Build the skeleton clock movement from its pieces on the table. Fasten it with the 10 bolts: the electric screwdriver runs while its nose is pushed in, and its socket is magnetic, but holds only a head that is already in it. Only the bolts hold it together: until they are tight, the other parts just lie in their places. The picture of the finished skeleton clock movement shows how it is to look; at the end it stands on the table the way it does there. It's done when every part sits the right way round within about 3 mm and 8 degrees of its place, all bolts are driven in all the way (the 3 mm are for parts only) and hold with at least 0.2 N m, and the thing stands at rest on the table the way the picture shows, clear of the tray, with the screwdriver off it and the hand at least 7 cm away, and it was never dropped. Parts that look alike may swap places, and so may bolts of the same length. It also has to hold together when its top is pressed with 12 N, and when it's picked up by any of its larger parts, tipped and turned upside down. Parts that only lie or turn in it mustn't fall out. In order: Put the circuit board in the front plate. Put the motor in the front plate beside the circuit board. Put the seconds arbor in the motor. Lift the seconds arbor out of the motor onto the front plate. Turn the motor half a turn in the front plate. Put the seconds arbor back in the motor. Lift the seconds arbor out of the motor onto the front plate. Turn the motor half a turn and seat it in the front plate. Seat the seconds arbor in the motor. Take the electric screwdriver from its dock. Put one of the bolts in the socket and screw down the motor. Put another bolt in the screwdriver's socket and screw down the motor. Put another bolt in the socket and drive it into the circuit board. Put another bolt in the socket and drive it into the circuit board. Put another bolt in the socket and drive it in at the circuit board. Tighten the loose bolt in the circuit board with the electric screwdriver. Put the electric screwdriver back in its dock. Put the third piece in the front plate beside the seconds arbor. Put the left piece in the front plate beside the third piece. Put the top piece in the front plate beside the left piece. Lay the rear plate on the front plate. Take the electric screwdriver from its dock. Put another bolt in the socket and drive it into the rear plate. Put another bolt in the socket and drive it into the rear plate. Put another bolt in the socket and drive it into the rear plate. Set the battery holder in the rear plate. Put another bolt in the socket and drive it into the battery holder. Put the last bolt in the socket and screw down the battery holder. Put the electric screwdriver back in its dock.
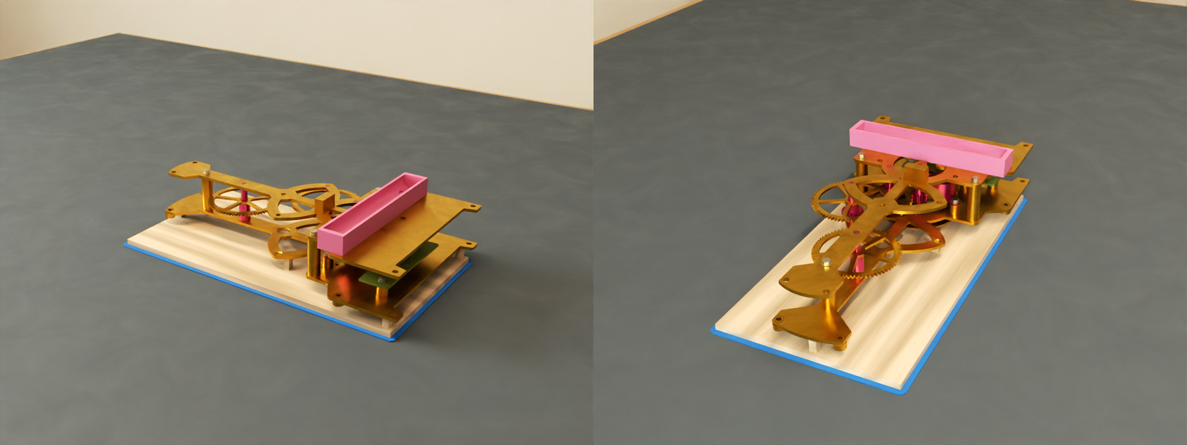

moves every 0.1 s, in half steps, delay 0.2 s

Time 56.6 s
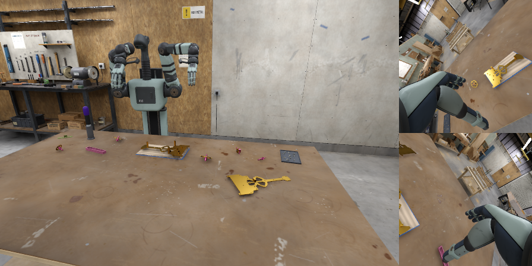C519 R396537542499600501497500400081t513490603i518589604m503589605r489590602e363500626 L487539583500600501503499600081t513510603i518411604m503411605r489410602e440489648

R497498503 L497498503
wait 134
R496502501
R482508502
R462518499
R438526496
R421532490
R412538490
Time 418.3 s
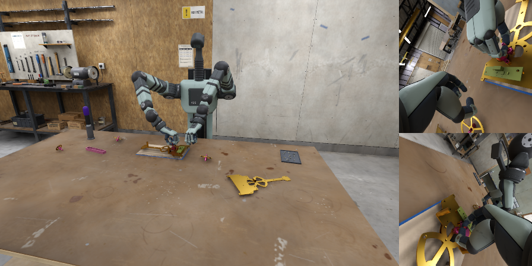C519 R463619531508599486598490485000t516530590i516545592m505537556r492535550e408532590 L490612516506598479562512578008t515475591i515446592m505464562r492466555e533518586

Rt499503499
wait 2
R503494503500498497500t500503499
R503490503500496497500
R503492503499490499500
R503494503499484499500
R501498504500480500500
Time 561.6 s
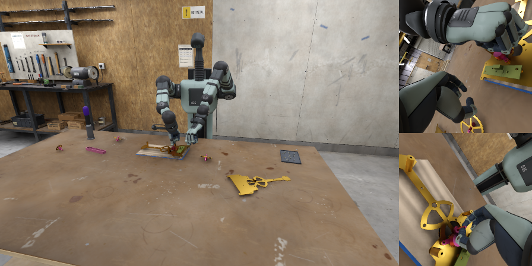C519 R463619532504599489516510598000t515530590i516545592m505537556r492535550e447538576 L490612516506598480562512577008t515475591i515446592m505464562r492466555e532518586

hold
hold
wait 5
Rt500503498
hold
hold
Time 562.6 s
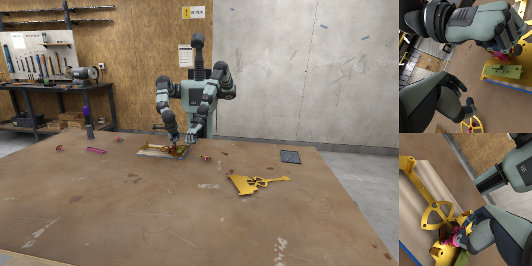C519 R463619532504599489516510598000t515530590i516545592m505537556r492535550e447537576 L490612516506598480562512577008t515475591i515446592m505464562r492466555e532518586

hold
hold
hold
Rt500502499
hold
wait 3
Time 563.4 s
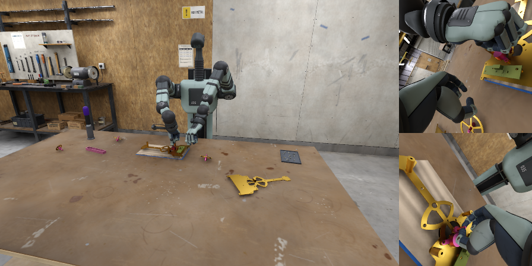C519 R463619532504599489516510598000t514530590i516545592m505537556r492535550e447537576 L490612516506598480562512577008t515475591i515446592m505464562r492466555e532518586

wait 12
Ri501497498
hold
hold
hold
hold
Rt500502499i500498499
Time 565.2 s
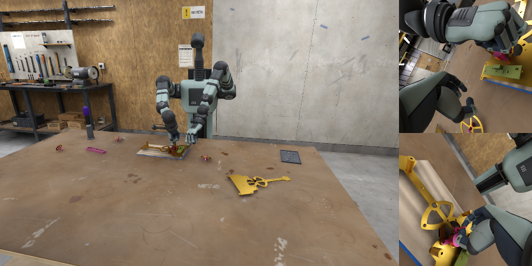C519 R463619532504599489516510598000t514530590i516545592m505537556r492535550e447537576 L490612516506598480562512577008t515475591i515446592m505464562r492466555e532518586

Rt500501500i500499500
Rt500499500i500501500
hold
Rt500499500i500501500
Rt500499500i500501500
Rt500496500i500504500
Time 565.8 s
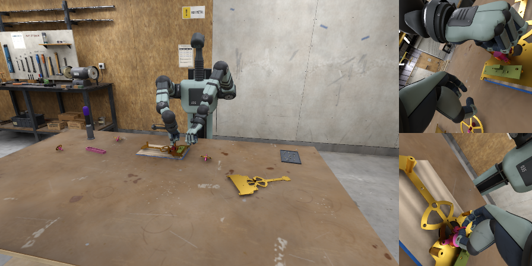C519 R463619532504599489516510598000t514528590i516546592m505537556r492535550e447537576 L490612516506598480562512577008t515475591i515446592m505464562r492466555e532518586

Rt500495500i499507500m500500502r500499502
Rt500497500m500500504r500499504
Rm500500505r500499504
Rt500501500r500499503
Rm500500502
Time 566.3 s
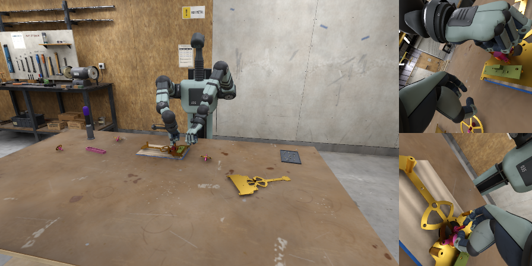C519 R463619532504599489516510598008t514524590i515553592m505536560r492534553e447537576 L490612516506598480562512577008t515475591i515446592m505464562r492466555e532518586

Rr500500501
Rm500500501r500500501
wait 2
R501488504
R500470506
R499460507
R500464506
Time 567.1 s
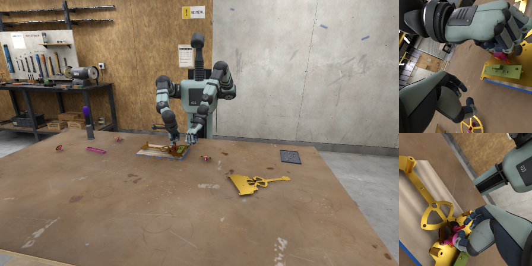C519 R463616532504599489516510598007t514525590i515553592m505536562r492534555e446535577 L490613516506598480562512577008t515475591i515446592m505464562r492466555e532518586

R501476504
R500490503
hold
hold
hold
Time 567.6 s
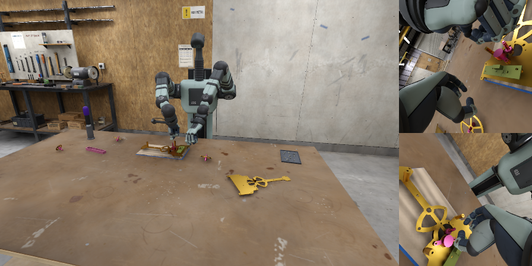C519 R463611533504599489516510598007t514525590i515553592m505536562r492534555e446532578 L490612516506598480562512577008t515475591i515446592m505464562r492466555e532518586

hold
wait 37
R500498503499506499500 L500500503500498503500
R500500503500518497500 L501500504499498507500
R500500503501532496500 L500500508495498511500
R500502503501548493500 L497502511493496516500
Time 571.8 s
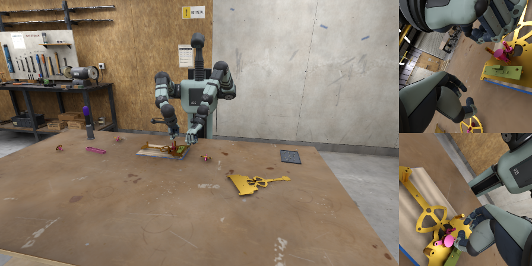C519 R463611533504599489522510597007t514525590i515553592m505536562r492534555e444532578 L490613517504598480561514578008t515475591i515446592m505464562r492466555e533518586

R500500503503558491500 L495502514493496521500
R499500501503564491500 L495504514493496524500
R500502500504568490500 L496506516492496526500
R500502500503570489500e428498520 L495506514491496524500
R499500501501570490500 L493504516491496524500
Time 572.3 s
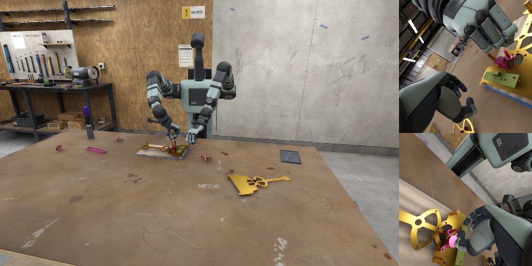C519 R463612533505599489574504567007t514525590i515553592m505536562r492534555e430530581 L488614520484595473553532579008t515475591i515446592m505464562r492466555e538519583

R499500501503568491500 L492504517492496526500
R500500503504568490500 L493506516493496524500
R501500501503570489500 L496506516493496524500
R501500501501568490500e444504529 L496506516492496526500
R500502500503568491500 L496506516492496526500
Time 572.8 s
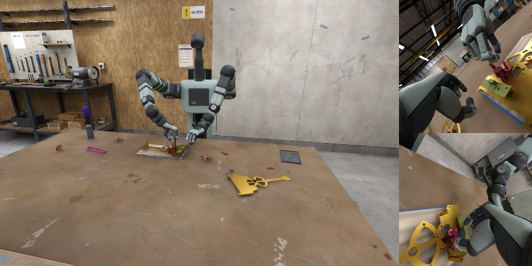C519 R463612532506599488599495514007t514525590i515553592m505536562r492534555e412529589 L486615523467588466542546578008t515475591i515446592m505464562r492466555e543525579

R500502500503564491500 L496504513492496523500
R501500501501552493500 L497504511493496519500
R500500503500540494500 L499502510496496516500
R501500501501530496500 L499502507497498511500
R501498501501520499500 L499500504496500507500
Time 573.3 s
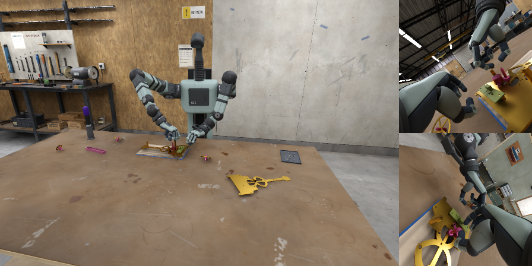C519 R462613532507599486592489462007t514525590i515553592m505536562r492534555e403529595 L484616526452578460529557577008t515475591i515446592m505464562r492466555e544532575

R503498503500510500500
hold
L503498503
hold
hold
hold
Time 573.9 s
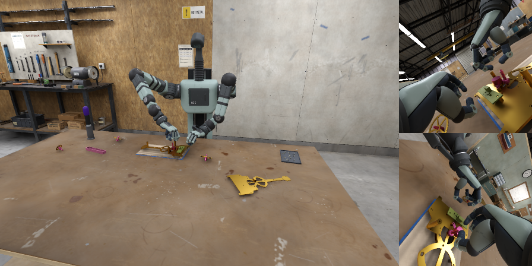C519 R462613532506599486588488453007t514525590i515553592m505536562r492534555e402529596 L484616526450576458527560576008t515475591i515446592m505464562r492466555e543534575

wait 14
R501500501
R501504501
R500510500
R500518500500500497500
R500522500
R500522500500500500500
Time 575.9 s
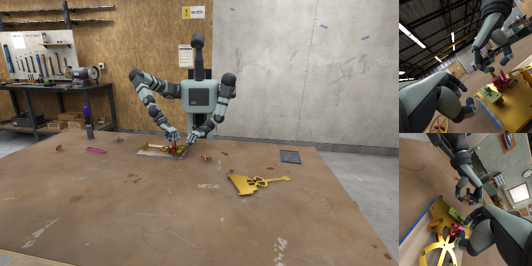C519 R462616532507599486588487453007t514525590i515553592m505536562r492534555e402530595 L484616526450576458527560576008t515475591i515446592m505464562r492466555e543534575

R503516500
hold
hold
hold
hold
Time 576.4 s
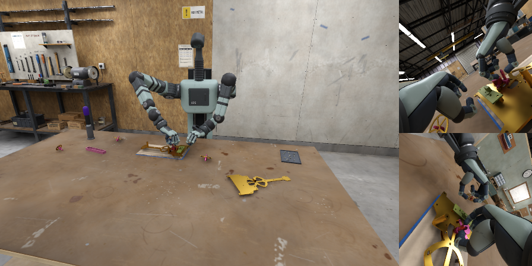C519 R462619531507599486588487453007t514525590i515553592m505536562r492534555e403532594 L484616526450576458527560576008t515475591i515446592m505464562r492466555e543534575

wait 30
Rt501501500i500498499
Rt500504500i500494499
Rt500504500i500495500
Ri500495500
Rt500502500i500495500
Rt500502500i500495500
Rt500503500i500497500
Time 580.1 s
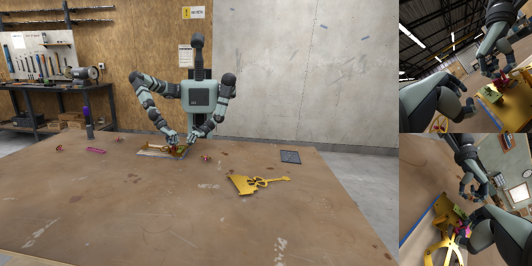C519 R462619531507599486588487453000t514529590i515547592m505536562r492534555e403532594 L484616526450576458527560576008t515475591i515446592m505464562r492466555e543534575

Rt500501499i500498499
Rt501502498i501498497m500500498r500500498
Rm500500497
Rt501504498i501496498r500500497
Rt500504499m500500497
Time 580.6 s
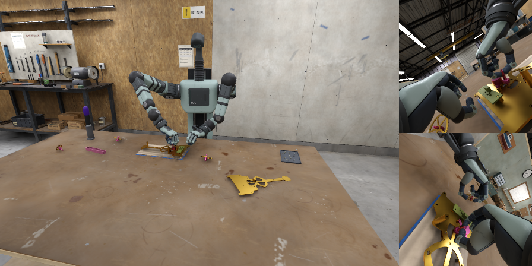C519 R462619531507599486588487453000t515530590i516545591m505536561r492534554e403532594 L484616526450576458527560576008t515475591i515446592m505464562r492466555e543534575

Rr500500498
Rm500500497r500501498
hold
Rm500501498
Rr500501499
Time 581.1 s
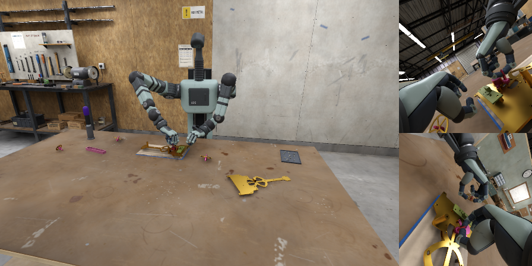C519 R462619531507599486588487453000t514530590i516545592m505537556r492535550e403532594 L484616526450576458527560576008t515475591i515446592m505464562r492466555e543534575

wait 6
Rt501503499
hold
hold
hold
hold
hold
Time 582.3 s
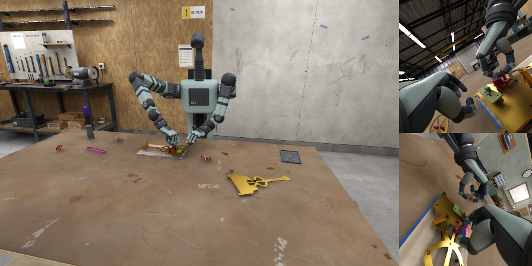C519 R462619531507599486588487453000t515530590i516545592m505537555r492535550e403532594 L484616526450576458527560576008t515475591i515446592m505464562r492466555e543534575

hold
hold
Ri500497499
hold
Rt501504498
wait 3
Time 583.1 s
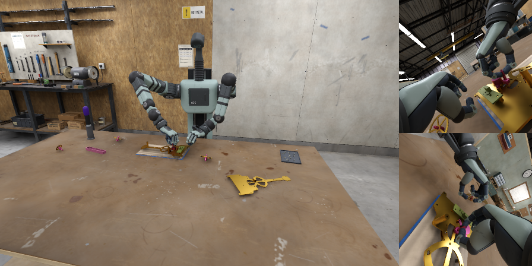C519 R462619531507599486588487453000t515530590i516545592m505537555r492535550e403532594 L484616526450576458527560576008t515475591i515446592m505464562r492466555e543534575

Ri501496498
hold
hold
hold
hold
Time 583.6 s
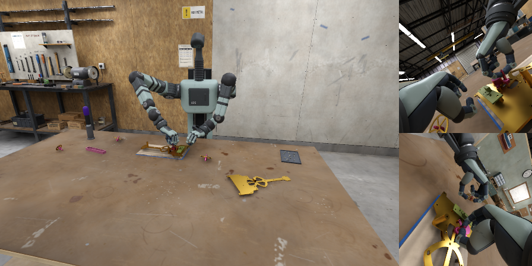C519 R462619531507599486588487453000t515530590i516545592m505537555r492535550e403532594 L484616526450576458527560576008t515475591i515446592m505464562r492466555e543534575

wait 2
Rt500503499
hold
R501498501
R500496500
R501494499503500500500
R501494499507500501500
